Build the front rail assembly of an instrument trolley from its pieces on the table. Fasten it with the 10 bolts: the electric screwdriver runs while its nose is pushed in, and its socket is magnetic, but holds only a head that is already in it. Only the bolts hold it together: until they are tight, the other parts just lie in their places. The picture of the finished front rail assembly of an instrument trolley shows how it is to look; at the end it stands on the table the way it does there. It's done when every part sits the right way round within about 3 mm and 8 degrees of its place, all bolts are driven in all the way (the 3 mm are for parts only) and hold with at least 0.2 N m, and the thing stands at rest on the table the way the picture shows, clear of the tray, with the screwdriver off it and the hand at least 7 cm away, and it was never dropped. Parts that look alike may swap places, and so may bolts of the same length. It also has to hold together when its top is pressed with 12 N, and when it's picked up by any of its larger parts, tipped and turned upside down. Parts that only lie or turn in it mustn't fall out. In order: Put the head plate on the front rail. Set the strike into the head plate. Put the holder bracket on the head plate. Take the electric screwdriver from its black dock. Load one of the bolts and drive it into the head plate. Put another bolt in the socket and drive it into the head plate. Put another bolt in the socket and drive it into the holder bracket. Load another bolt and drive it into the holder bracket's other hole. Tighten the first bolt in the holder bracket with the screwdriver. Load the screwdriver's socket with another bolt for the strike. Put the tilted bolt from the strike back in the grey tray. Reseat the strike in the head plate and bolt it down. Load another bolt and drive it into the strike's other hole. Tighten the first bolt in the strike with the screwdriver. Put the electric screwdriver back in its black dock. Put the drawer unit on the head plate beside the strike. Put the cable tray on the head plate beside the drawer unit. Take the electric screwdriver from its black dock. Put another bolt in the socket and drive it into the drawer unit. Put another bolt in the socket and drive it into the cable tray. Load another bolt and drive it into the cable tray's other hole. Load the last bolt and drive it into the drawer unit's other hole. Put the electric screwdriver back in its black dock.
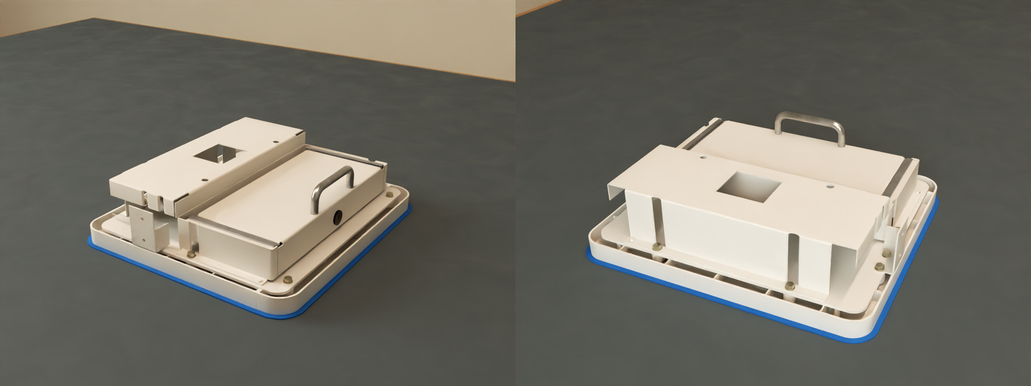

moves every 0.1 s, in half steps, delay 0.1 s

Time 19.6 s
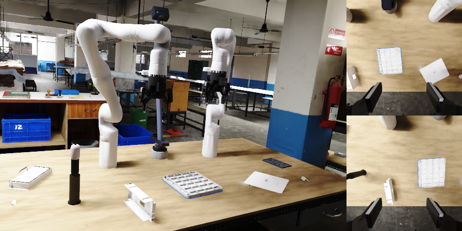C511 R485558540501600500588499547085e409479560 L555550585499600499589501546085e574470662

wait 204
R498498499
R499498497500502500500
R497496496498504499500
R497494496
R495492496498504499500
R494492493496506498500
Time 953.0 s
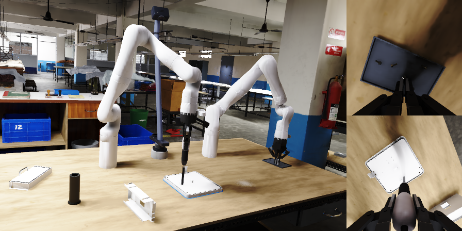C511 R521596551500600497497497400034e457477577 L672642660498600500583502444003e632495646

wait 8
L499492502
L500468500
L503436499
L501414498500502500500
L492414494500512504500
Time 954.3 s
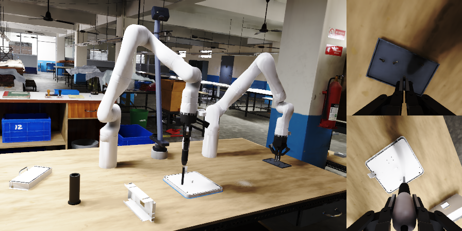C511 R521596551500600497497497400034e457477577 L672635660499600500583501444003e628491647

L477428478501528512500
L465454466500540518500
L463476462499548520500
L462494464497550521500
L460502463495550520500
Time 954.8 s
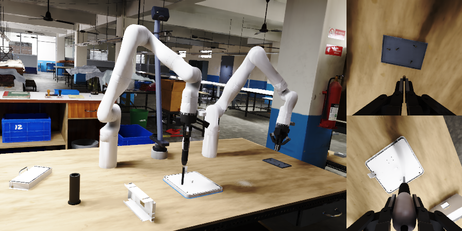C511 R521596551500600497497497400034e457477577 L666618654489599501564508424003e617485648

L459504465491548518500
L463502462489546519500
L462502464489546519500
L461502466489548519500
L461502466486546520500
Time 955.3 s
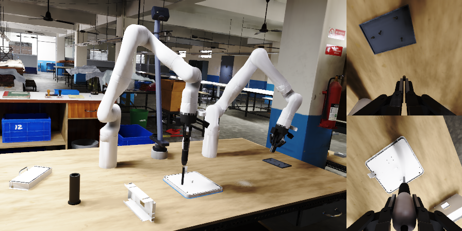C511 R521596551500600498497497400034e457477577 L656619645473596503523509403003e621487648

L459502465484544519500
L460502468482544518500
L461502470480544519500
L461502470480544519500
L461500470478544518500
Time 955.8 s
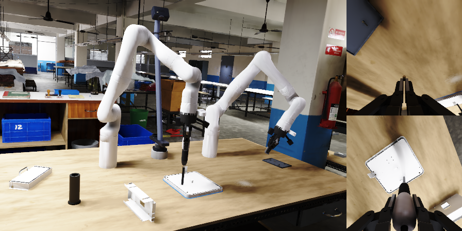C511 R521596551500600497497497400034e457477577 L645619636458591504480495402003e626490648

L458502471477542520500
L460500472475540519500
L458500471475540519500
L459500474473538520500
L459500474471538519500
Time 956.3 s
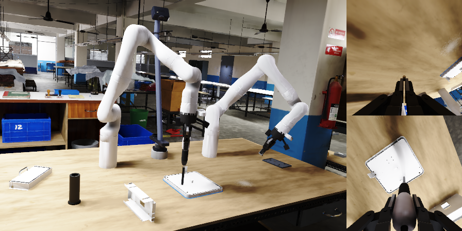C511 R521596551500600497497497400034e457477577 L634619629445583505447469421003e632494648

L459500474471538519500
L459500474469536518500
L458502476468534520500
L457500475466534519500
L457500475466534521500
